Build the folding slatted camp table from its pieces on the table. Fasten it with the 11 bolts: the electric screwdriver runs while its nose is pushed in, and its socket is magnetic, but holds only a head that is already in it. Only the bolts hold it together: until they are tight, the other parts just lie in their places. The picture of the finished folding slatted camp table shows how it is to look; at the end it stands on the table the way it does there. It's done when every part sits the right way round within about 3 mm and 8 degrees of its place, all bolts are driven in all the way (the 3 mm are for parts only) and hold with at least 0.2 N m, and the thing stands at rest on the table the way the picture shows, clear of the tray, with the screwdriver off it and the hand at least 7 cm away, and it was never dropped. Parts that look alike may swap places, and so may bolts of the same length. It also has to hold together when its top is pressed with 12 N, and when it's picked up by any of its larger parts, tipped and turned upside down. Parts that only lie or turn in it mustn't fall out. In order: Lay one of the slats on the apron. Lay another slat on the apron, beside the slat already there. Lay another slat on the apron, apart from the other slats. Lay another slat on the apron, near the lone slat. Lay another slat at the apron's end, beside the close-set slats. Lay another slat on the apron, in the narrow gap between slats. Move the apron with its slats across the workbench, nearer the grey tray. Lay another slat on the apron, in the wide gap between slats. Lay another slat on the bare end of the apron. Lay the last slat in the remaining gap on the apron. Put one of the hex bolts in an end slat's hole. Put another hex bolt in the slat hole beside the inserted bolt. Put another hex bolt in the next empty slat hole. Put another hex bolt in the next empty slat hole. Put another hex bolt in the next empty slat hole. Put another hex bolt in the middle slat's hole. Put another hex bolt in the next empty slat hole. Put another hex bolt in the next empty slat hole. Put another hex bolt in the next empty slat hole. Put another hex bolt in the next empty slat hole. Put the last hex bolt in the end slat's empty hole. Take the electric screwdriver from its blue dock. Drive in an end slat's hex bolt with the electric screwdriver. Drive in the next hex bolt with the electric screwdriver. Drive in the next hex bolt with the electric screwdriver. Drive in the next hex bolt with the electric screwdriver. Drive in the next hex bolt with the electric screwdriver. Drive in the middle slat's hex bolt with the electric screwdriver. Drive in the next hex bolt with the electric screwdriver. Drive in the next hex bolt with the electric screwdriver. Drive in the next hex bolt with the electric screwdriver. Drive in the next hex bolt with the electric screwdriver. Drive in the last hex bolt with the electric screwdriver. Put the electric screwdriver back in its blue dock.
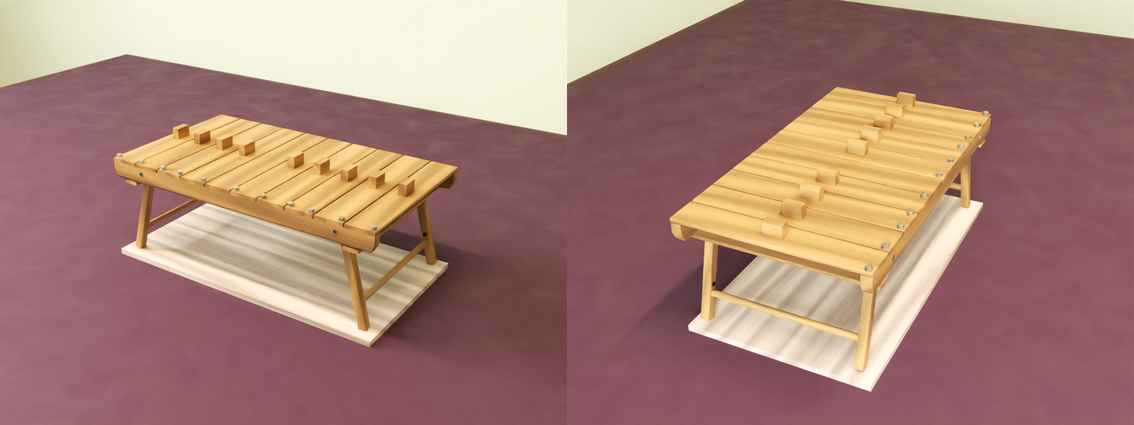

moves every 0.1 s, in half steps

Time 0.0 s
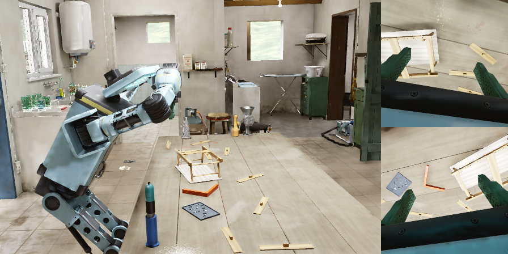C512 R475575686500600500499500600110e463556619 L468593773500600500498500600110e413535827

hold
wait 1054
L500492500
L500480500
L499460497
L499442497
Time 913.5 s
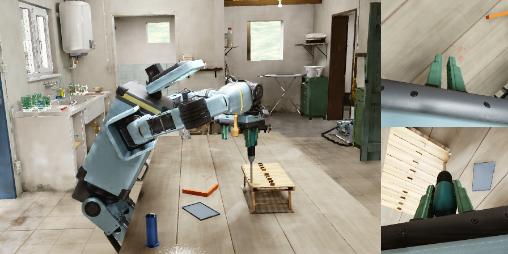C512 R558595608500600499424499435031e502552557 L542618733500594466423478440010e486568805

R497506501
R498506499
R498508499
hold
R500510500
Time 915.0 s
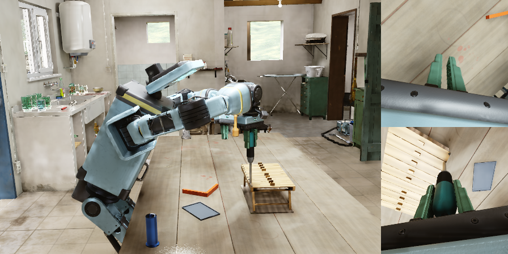C512 R558596608500600499424499435031e502552556 L542618733500594466423478440010e486569805

hold
hold
hold
hold
R501508498
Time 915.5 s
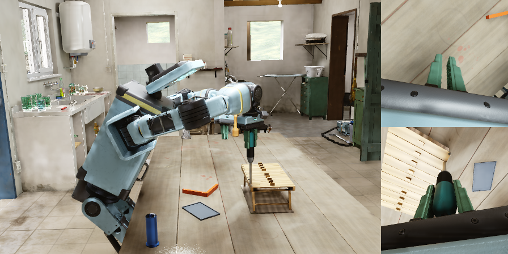C512 R558596608500600499424499435031e502552556 L542618733500594466423478440010e486569805

hold
hold
R500510500
hold
R500510500
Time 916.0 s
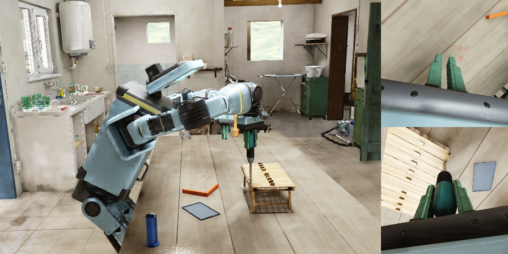C512 R558597608500600499424499435031e502552556 L542618733500594466423478440010e486569805

hold
hold
hold
hold
hold
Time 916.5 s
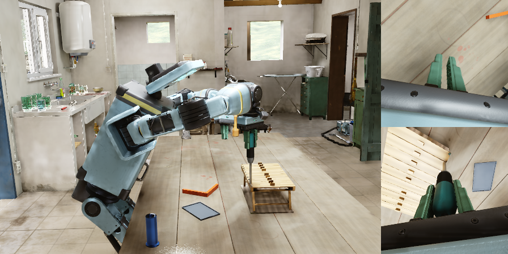C512 R558597608500600499424499435031e502553556 L542618733500594466423478440010e486569805

R502510501
hold
R500510500
hold
hold
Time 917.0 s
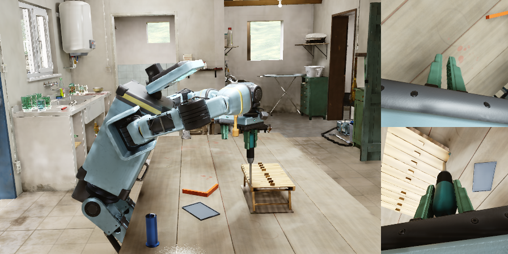C512 R558597608500600498424499435031e502553556 L542618733500594466423478440010e486569805

hold
R502510501
hold
hold
hold
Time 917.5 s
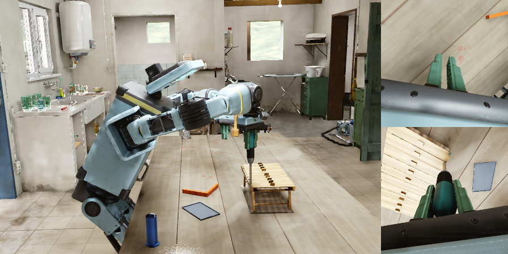C512 R558597608500600498424499435031e502553557 L542618733500594466423478440010e486569805

R500510500
hold
hold
hold
hold
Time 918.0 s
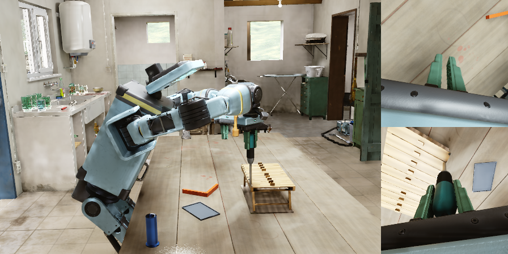C512 R558597608500600498424499435031e502553556 L542618733500594466423478440010e486569805

hold
hold
R500506500
R500502500
hold
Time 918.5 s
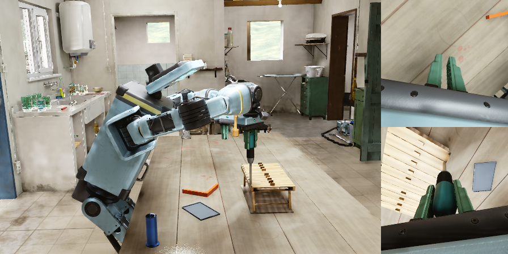C512 R558597608500600498424499435031e502553556 L542618733500594466423478440010e486569805

R500508500
R500512500
R500512500
R500512500
hold
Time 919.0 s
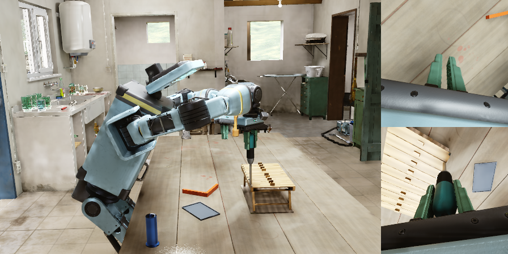C512 R558598608500600498425499434031e502553556 L542618733500594466423478440010e486568805

hold
R500510500
hold
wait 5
R502512501
R502514501
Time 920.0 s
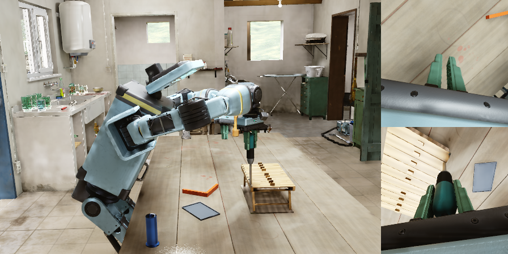C512 R558598608500600498424499435031e502553556 L542618733500594466423478440010e486569805

hold
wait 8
R501512498
R501502498
R501492498502500501500
R500494491506500501500
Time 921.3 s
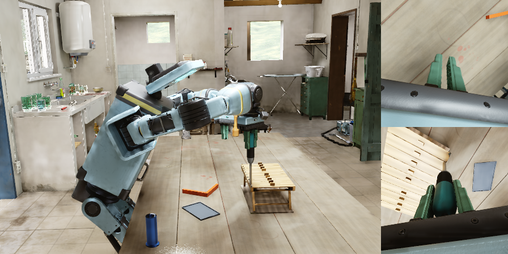C512 R558597608499600499424499435031e502553556 L542618733500594466423478440010e486569805

R500500482513500500500
R500500473520500501500
R500502469524500501500
R501506465526500501500
R501508465526500501500
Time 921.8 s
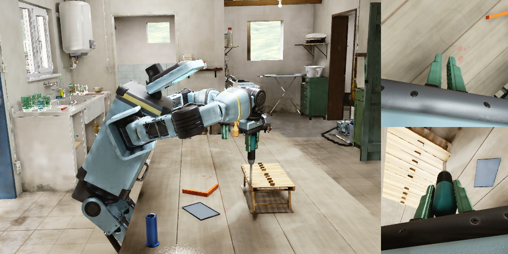C512 R558597601499598518424511436031e496558548 L542618733500594466423478440010e486568805

R499510466526500501500
R498512468524500501500
R499512470522500500500
R500510478519500502500
R500508487513500502500
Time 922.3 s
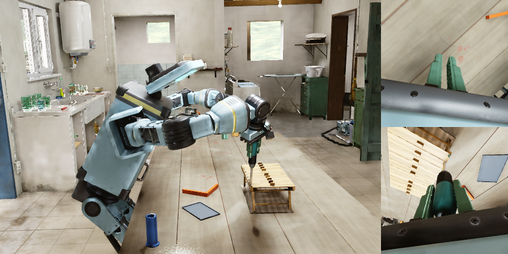C512 R558600592500592540424526440031e488565540 L542618733500594466423478440010e486569805

R499506493
R499500497502500501500
R500496500
R499492502
R498488504
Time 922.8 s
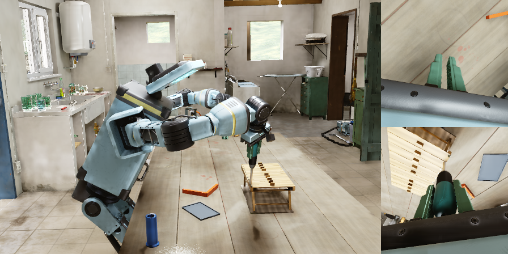C512 R558600591500591542424527441031e488566540 L543618733500594466423478440010e486569805

R500484504497498501500
R501482507491500500500
R498484517480500499500
R497486525474500499500
R498486528470500499500
